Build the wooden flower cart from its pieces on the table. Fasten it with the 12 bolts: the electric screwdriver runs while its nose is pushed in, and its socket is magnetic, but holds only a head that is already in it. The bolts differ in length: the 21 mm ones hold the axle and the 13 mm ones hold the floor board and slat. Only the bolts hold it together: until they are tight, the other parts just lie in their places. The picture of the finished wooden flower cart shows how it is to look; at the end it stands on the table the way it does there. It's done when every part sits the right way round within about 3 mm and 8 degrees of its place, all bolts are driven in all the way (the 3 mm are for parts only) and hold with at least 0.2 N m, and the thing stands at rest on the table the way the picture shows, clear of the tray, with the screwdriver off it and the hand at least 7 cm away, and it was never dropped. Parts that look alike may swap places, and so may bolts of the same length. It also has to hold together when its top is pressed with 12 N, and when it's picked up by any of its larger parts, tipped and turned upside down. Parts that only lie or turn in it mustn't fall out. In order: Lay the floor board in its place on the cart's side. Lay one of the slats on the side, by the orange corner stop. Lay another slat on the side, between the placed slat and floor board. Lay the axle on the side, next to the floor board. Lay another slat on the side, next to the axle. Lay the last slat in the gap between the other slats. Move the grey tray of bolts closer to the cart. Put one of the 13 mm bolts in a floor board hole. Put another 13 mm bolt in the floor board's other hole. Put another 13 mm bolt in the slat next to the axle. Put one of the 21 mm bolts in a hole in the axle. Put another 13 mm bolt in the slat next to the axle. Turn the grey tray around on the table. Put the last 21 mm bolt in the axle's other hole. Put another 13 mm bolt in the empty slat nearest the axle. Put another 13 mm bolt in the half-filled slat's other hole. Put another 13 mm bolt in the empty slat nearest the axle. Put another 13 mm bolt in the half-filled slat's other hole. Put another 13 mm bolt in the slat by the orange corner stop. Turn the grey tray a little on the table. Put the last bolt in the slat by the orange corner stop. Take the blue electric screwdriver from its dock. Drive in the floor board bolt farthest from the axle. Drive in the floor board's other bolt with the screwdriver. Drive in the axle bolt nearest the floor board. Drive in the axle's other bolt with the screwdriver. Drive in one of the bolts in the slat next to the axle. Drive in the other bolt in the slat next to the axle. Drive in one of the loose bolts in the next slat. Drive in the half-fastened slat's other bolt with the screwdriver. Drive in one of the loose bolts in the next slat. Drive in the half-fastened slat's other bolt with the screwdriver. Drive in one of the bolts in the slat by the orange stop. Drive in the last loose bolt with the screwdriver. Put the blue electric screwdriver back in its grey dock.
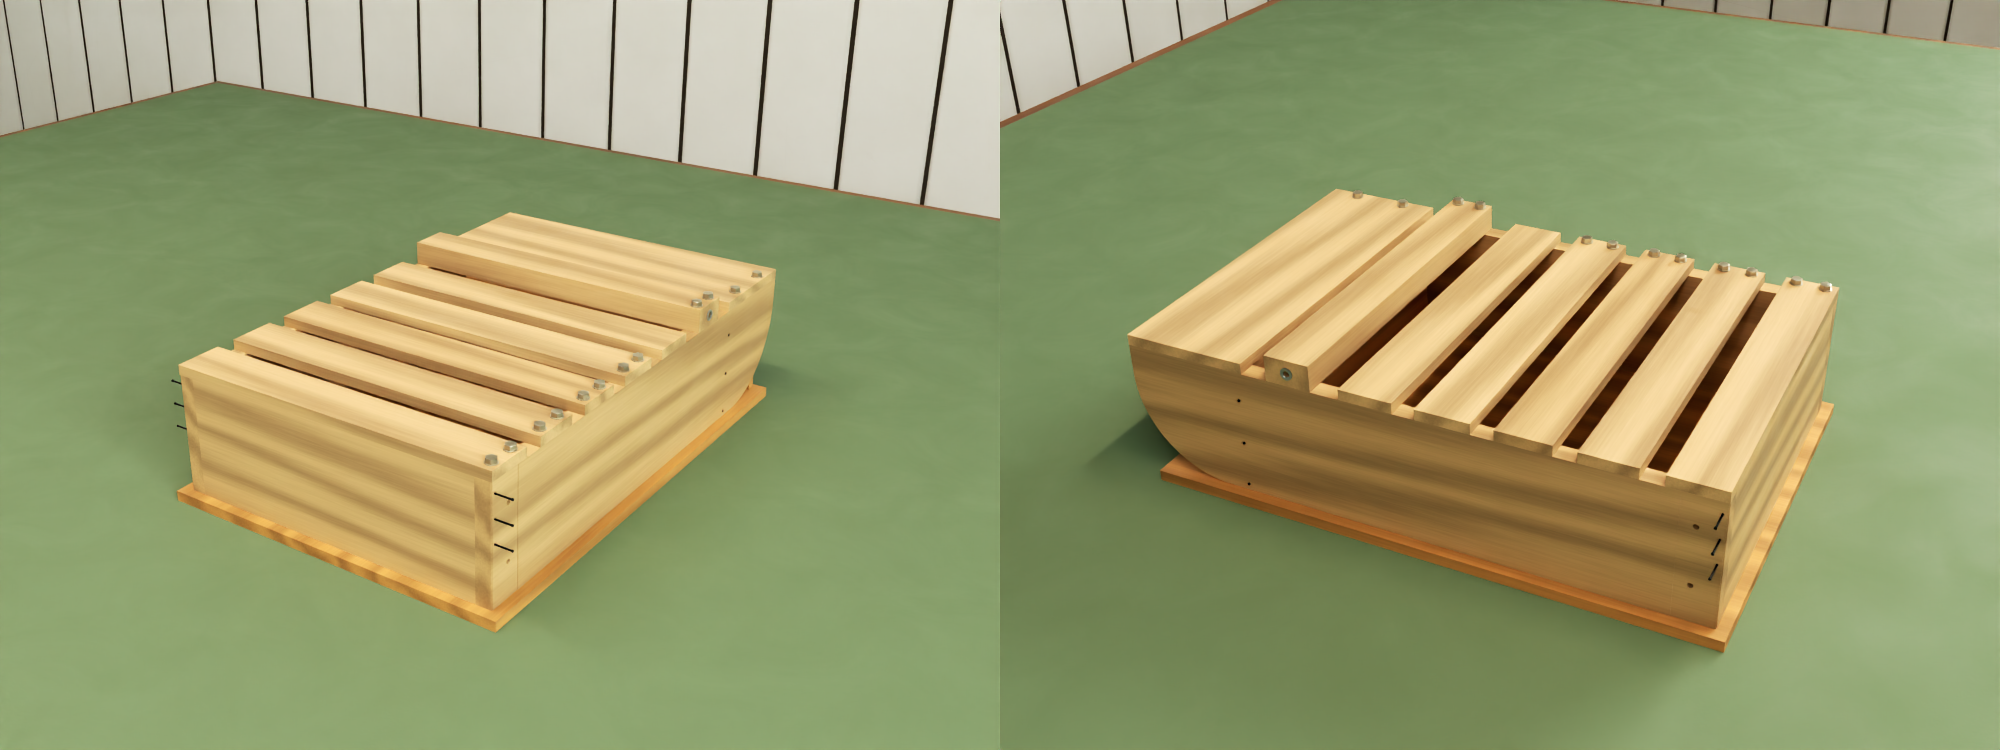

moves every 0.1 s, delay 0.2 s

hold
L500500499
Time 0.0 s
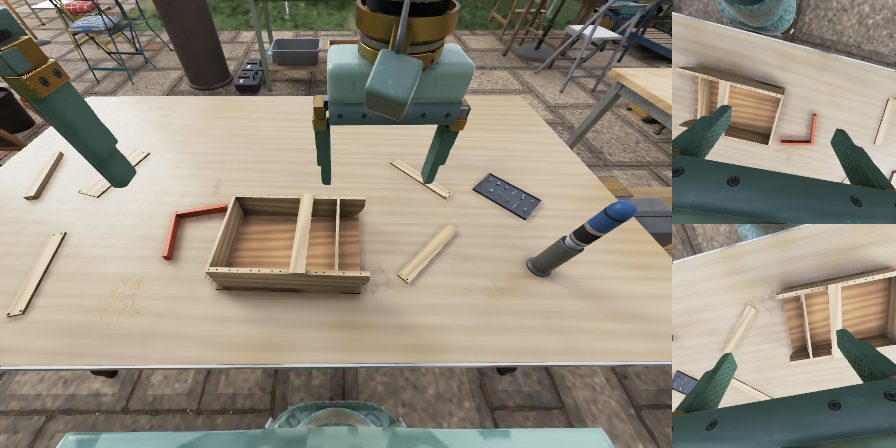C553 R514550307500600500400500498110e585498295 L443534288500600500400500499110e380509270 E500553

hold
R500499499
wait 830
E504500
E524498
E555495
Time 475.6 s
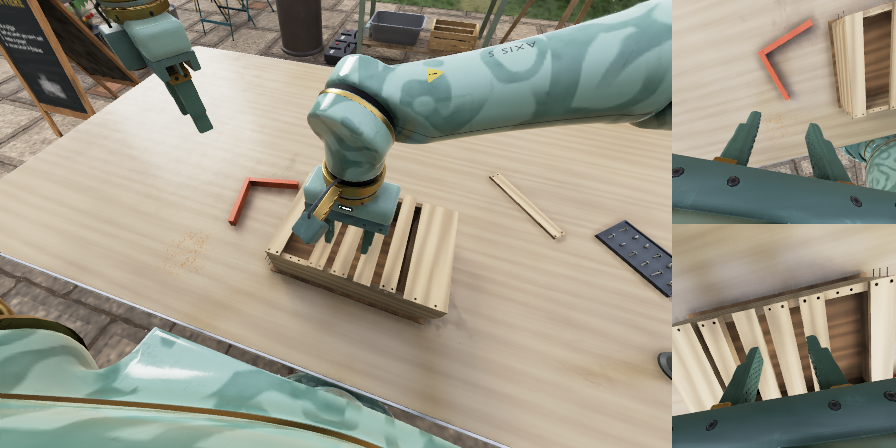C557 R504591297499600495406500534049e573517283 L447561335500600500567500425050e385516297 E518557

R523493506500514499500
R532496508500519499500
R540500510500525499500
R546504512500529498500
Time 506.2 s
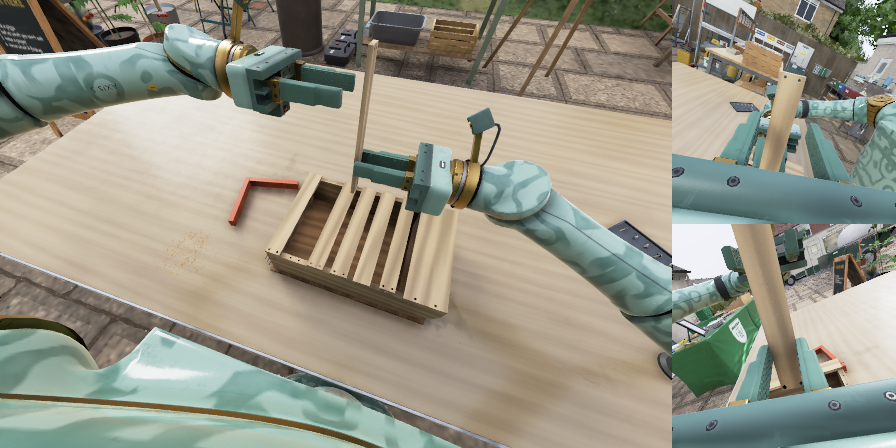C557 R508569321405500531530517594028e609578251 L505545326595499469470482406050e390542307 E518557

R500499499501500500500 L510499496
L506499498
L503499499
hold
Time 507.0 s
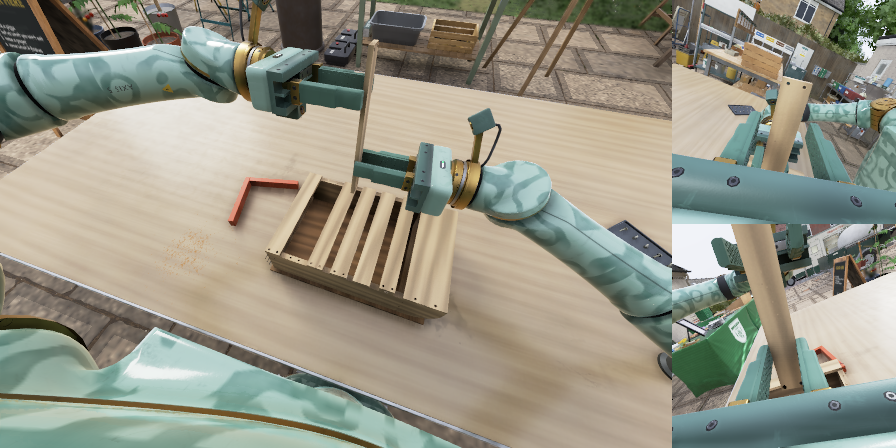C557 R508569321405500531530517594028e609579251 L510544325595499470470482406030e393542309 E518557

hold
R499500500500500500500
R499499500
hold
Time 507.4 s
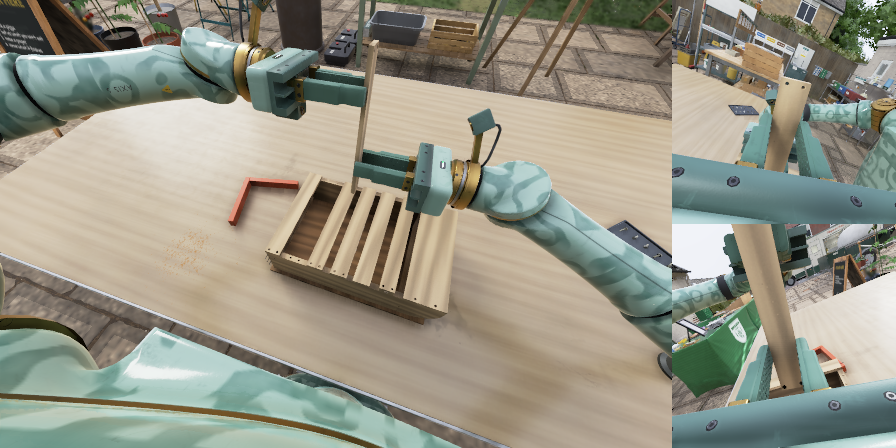C557 R508569321405500531530517594028e609579251 L510545325595499470470482406027e393543309 E518557

R500499499 L500499499
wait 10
R500500500500500500523
hold
hold
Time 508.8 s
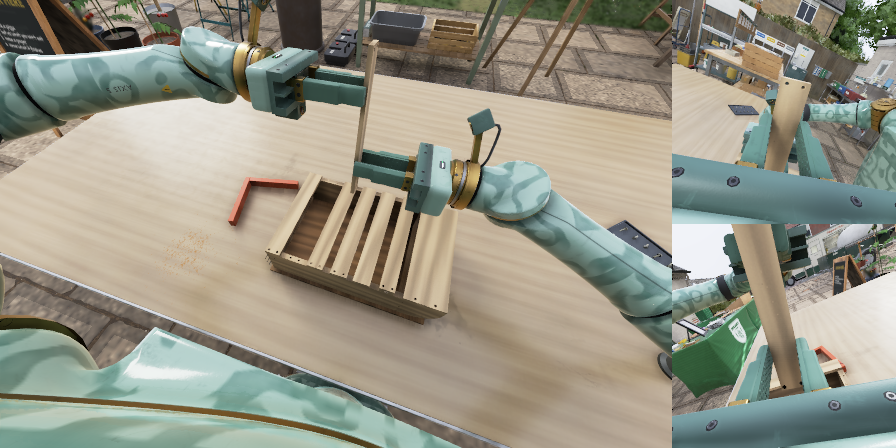C557 R508569321405500531530517594028e609579251 L510544325595499470470482406027e393542309 E518557

R500499499
R501499498
R506499497 L497500500
R513499495 L495501500502500501500
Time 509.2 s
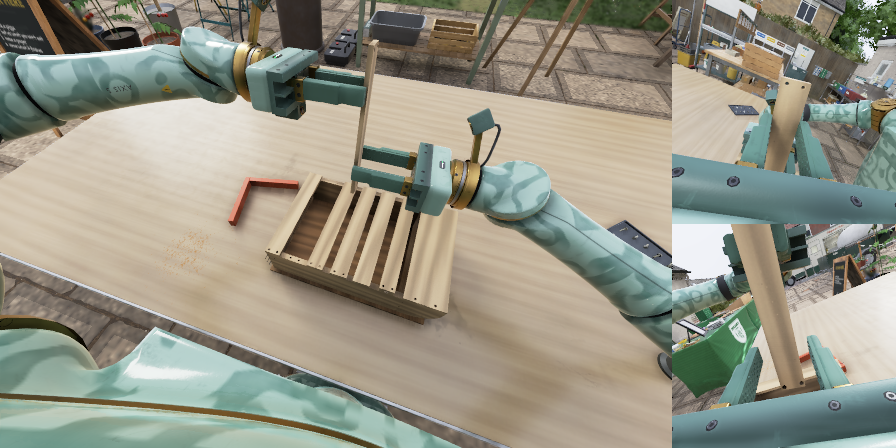C557 R508569321405500531530517594051e609579251 L510544325595499470470482406027e393542309 E518557

R522499492 L493503499506500502500
R530499490 L491507497511501504500
R538500488 L490513495516502507500
R542500487 L490518492521503510500
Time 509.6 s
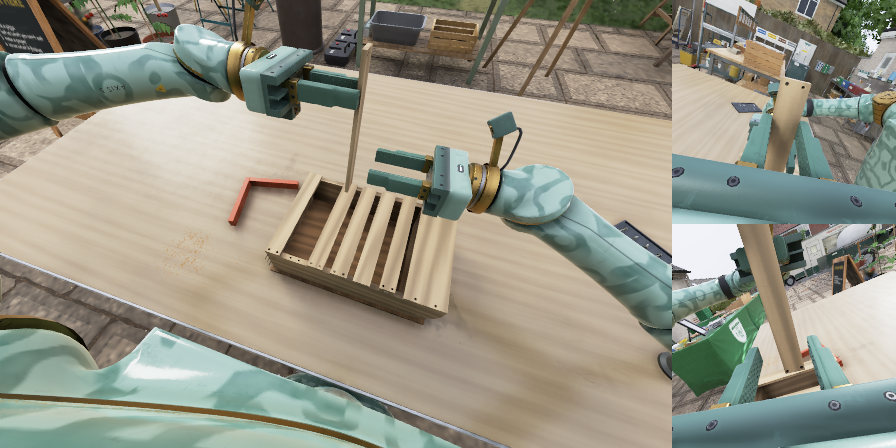C557 R517568318405500531531517594051e614579244 L507546325595505470470489405027e391541307 E518557

R545500485 L492521490525504512500
R545499484 L493521489527506513500
R541500486 L493521490527508513500e500482499
R534501488 L492521491527509514500
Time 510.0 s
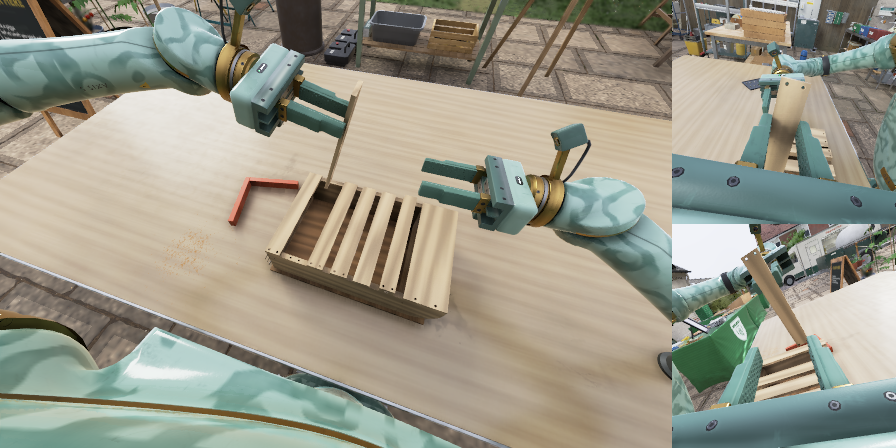C557 R536569312405500531531517594051e621577231 L503555321591530470464518408027e388537305 E518557

R524500491e508491484 L491521491526511514500
R514499494 L490521491525513514500
R506499497 L490521491524514514500
L490521491523515515500
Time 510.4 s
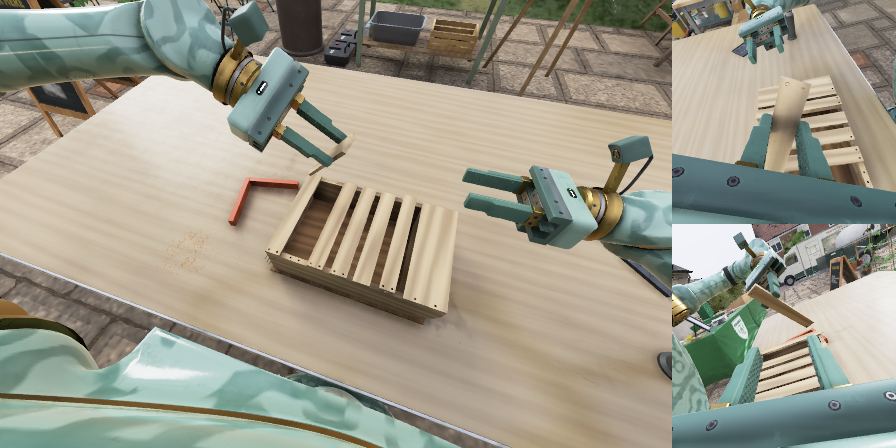C557 R547569308405500531531517594051e625573223 L500564317577558474445541428027e389530305 E518557

L490520490522517515500
L490519490521518515500
L490519490519519516500
L489519490518520517500e520478508
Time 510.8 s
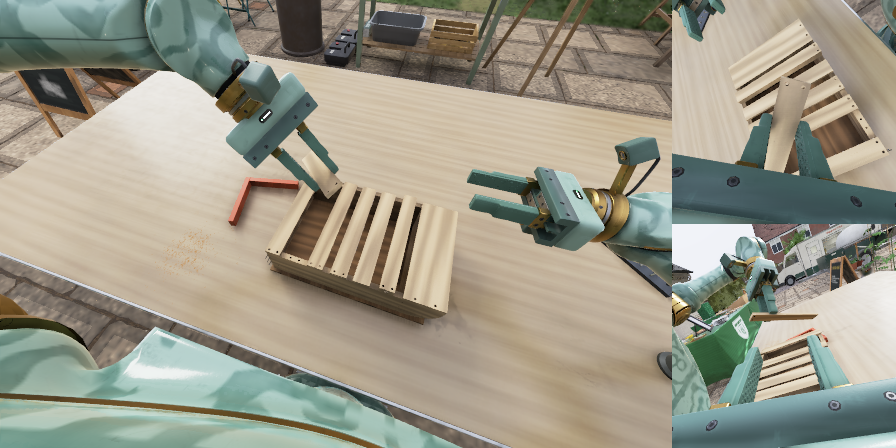C557 R547569308405500531530517594051e625574223 L495573313557580481421546460027e394524307 E518557

L490518491516521517500
L491517492515521517500
R500499499 L490518491513522517500
L490518491511522517500
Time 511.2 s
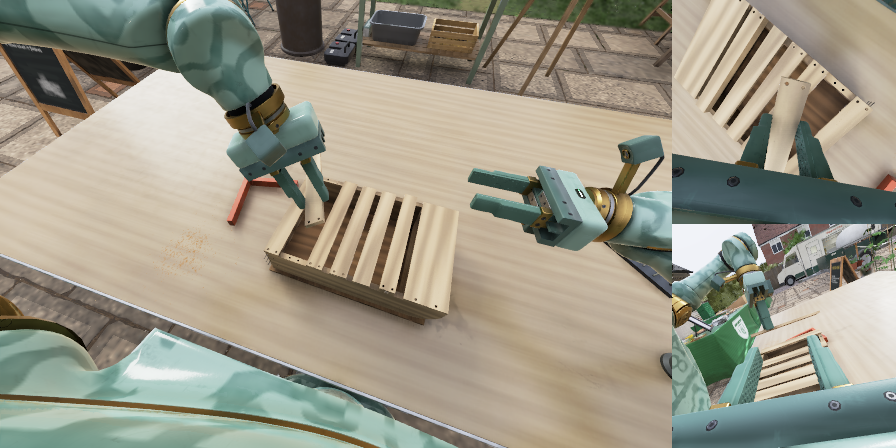C557 R547568307405500531530517594051e625573223 L491581309530595489405530497027e403514311 E518557

L491517492509519516500
L492517493507516514500
L494516495504512509500
L497515497502507505500
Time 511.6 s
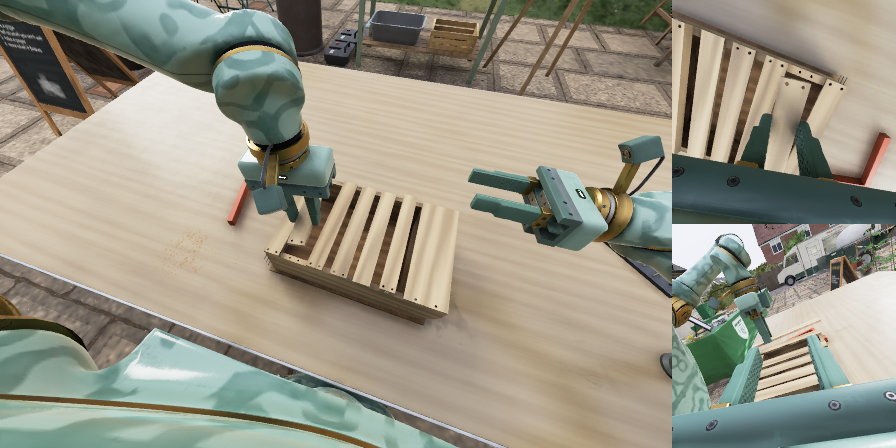C557 R547568307405500531530517594051e625573223 L487589305505600498404505528027e417508314 E518557

L498514499501503503500
L499512499
L500508499
L500504500
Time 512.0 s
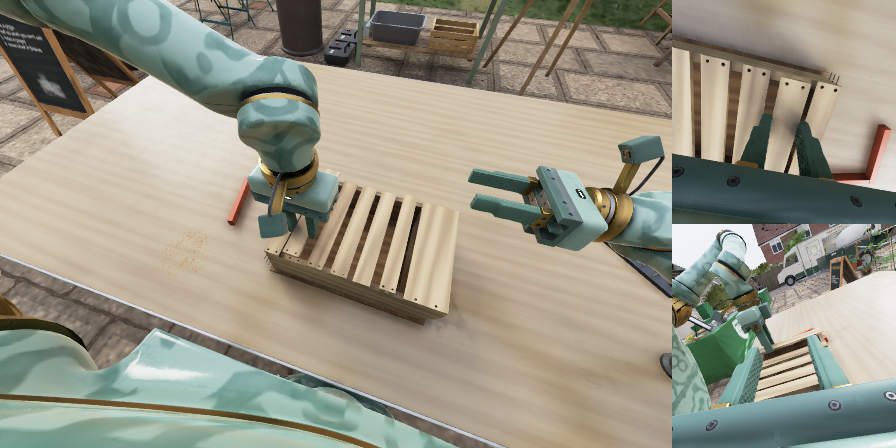C557 R547568307405500531530517594051e625573223 L486595305499600499406500535027e422509317 E518557

hold
hold
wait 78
L500501499
L500501499499500500500
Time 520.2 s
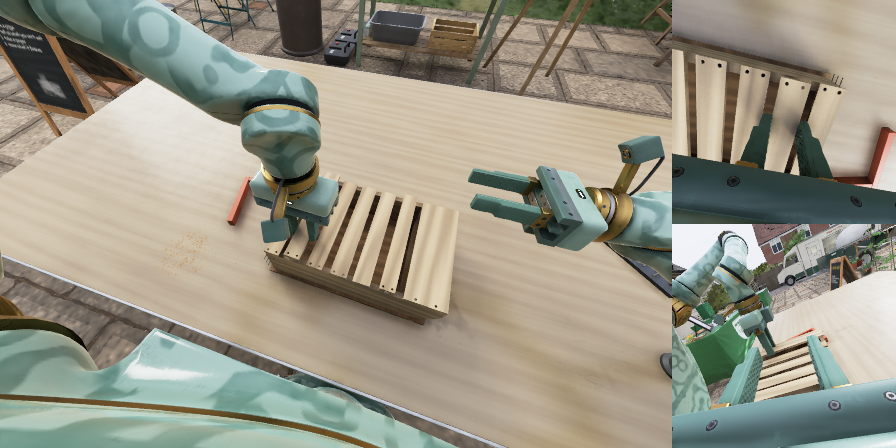C557 R547568307405500531530517594051e625573223 L486596305499600499406500534027e422510317 E518557

L500502500
L500502500499500501500
L499503499499500501500
L499503499
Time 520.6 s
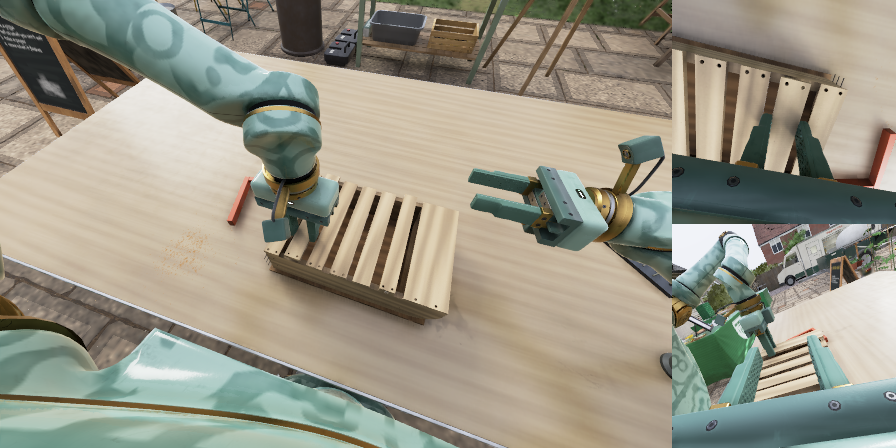C557 R547568307405500531530517594051e625573223 L486597305499600498406500534027e422511317 E518557

hold
hold
L501500499
hold
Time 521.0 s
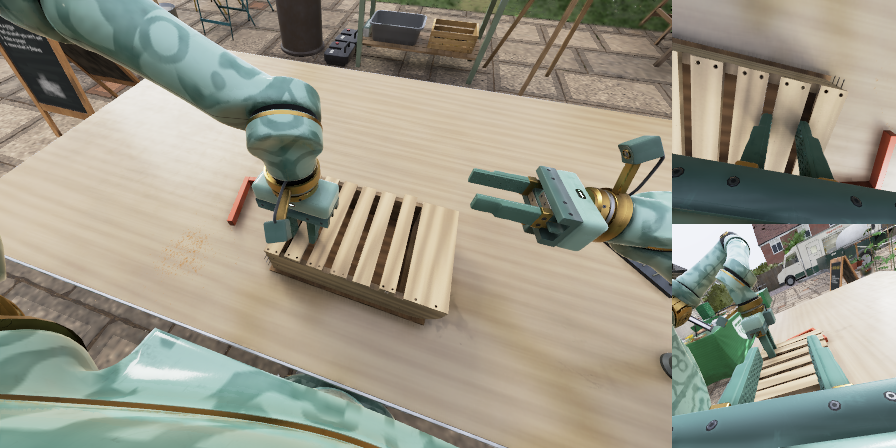C557 R547568307405500531530517594051e625573223 L486598305499600497406499534027e423511318 E518557

hold
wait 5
L500499500500500500514
L500499500500500500505
hold
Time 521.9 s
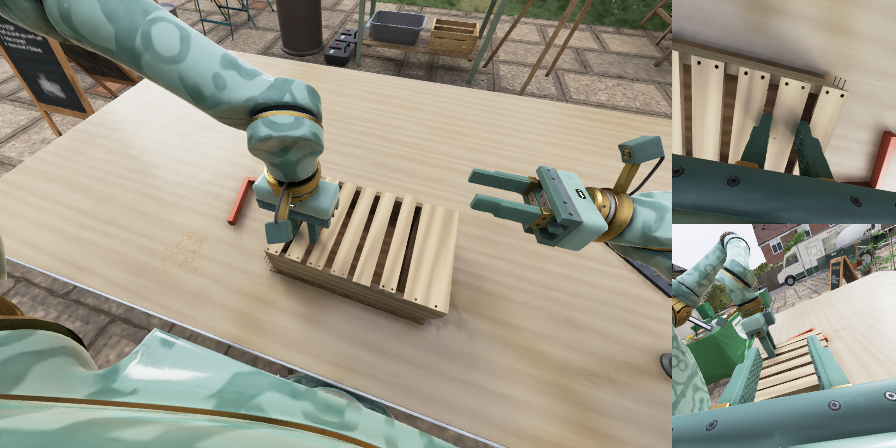C557 R547568307405500531530517594051e625573223 L486598305498600497406499534029e423511318 E518557

hold
L499500499
hold
hold
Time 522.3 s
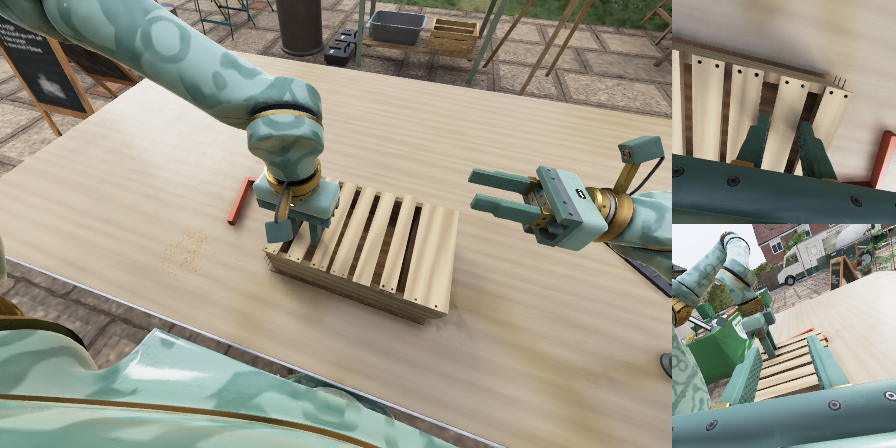C557 R547568307405500531530517594051e625573223 L486598305498600497406499534032e423511318 E518557

L500498500
L501496500
L500492499e500493497
L500489498500500500508
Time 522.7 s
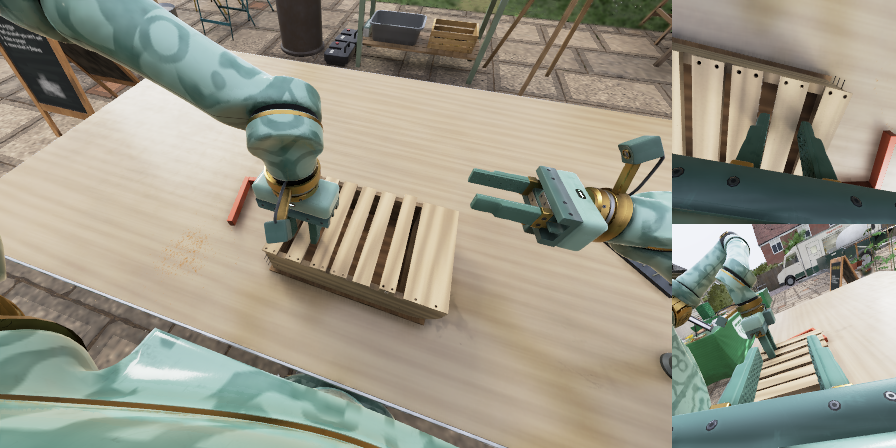C557 R547568307405500531530517594051e625573223 L486598305499600497406500534032e423511318 E518557

L500488498
L500489499500500500515
L499491500
L499494500
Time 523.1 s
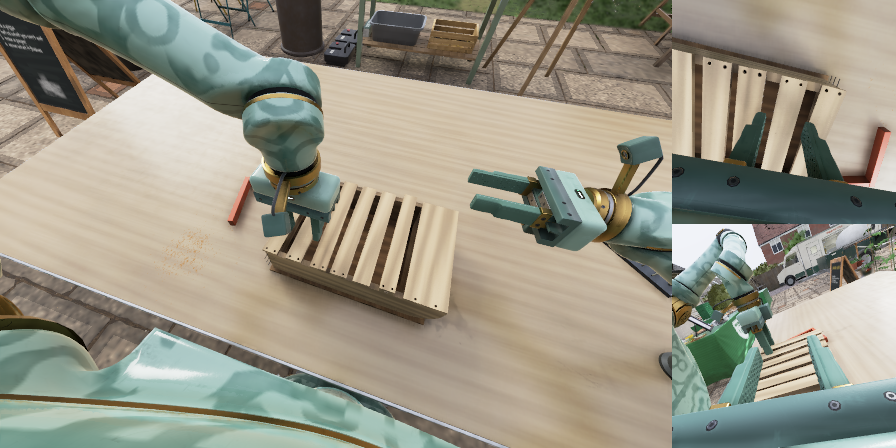C557 R547568307405500531530517594051e625573223 L486593305499600498406499534049e422508316 E518557

L499496500
hold
hold
hold
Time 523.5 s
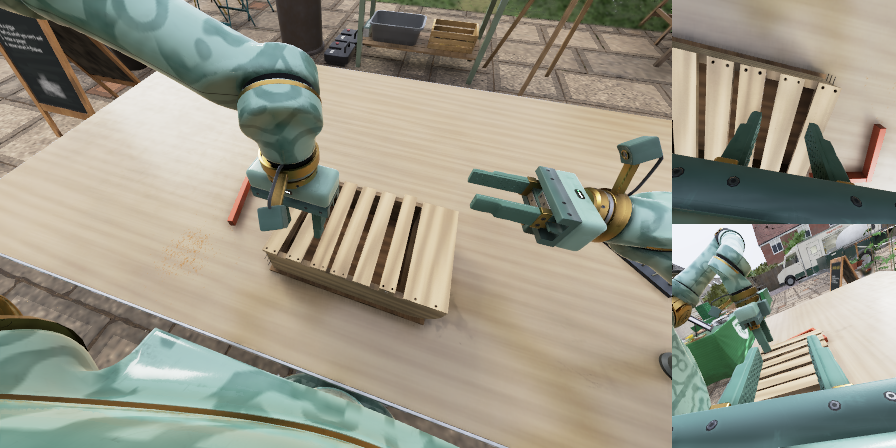C557 R547568307405500531530517594051e625573223 L486592305499600497406500534049e421507316 E518557

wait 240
R500498499
R500495499
R500489499
R501482499499500499500
R503474498497500497500
R506467497495501495500
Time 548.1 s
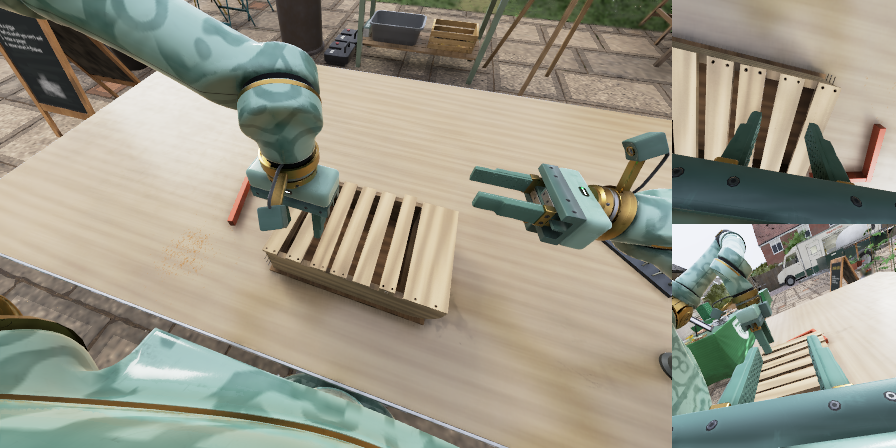C557 R547565307405500531530517594051e626571223 L486592305499600497406500534049e421507316 E518557

R510461495493501493500
R514458494490501491500
R518457491488501489500
R521456489486502486500
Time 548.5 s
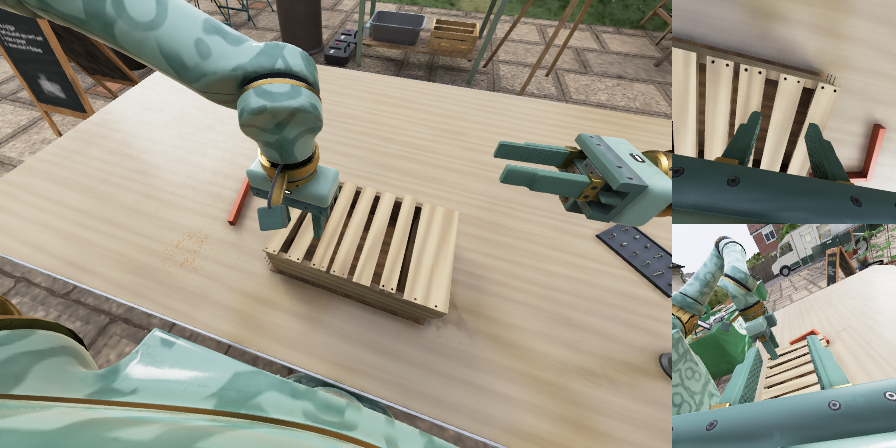C557 R551551306406512531533523592051e631558223 L486592305499600497406499534049e421507316 E518557

R523457487484503484500
R525460487482505483500
R527467487481506481500e499460509
R529476487480507479500
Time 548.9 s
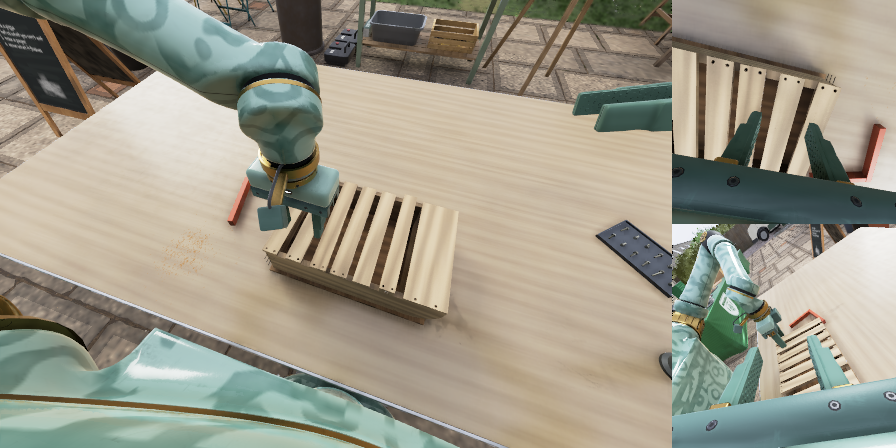C557 R560533301412538530543534583051e633542225 L486592305499600497406499534049e421507316 E518557

R531486487480509477500
R533496487481510477500
R534508486482511476500
R535519485482512476500
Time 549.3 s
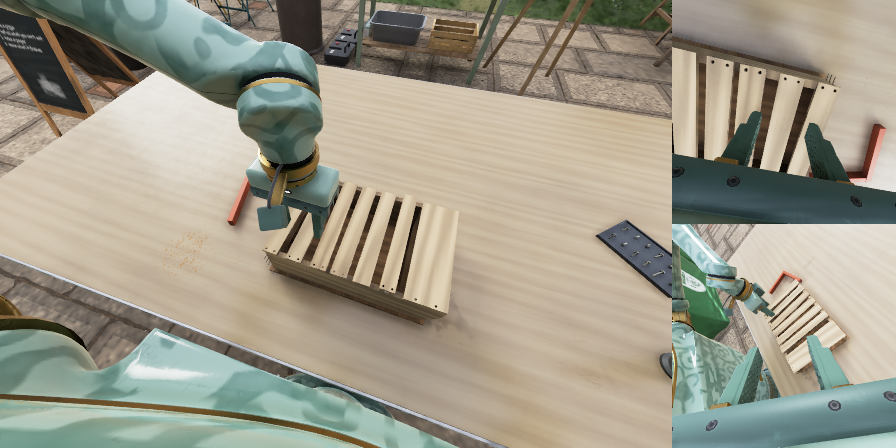C557 R574524296433570524564540565051e631527228 L486591305498600497406499534049e421507315 E518557

R535528484484512476500
R535536485486512477500
R532541486488511478500
R529545487489510480500
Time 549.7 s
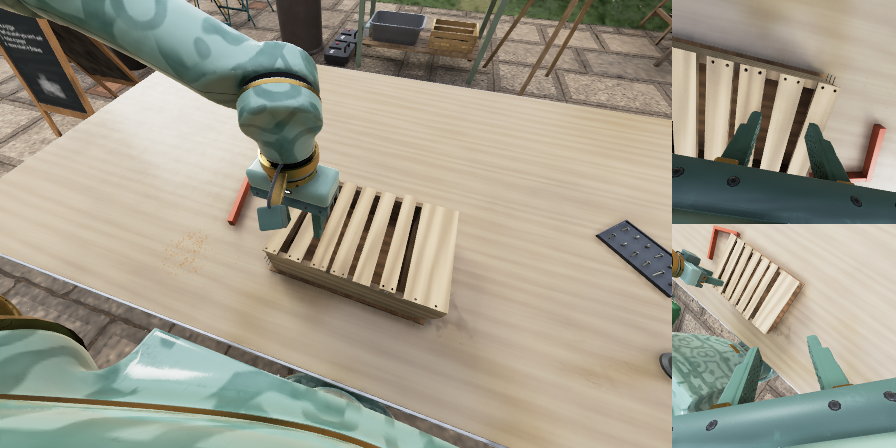C557 R589532289464592513586527542051e631521225 L486591305499600497406500534049e421507315 E518557

R524544489492509483500
R519540491494507486500
R513531494496505489500
R507522497497503493500
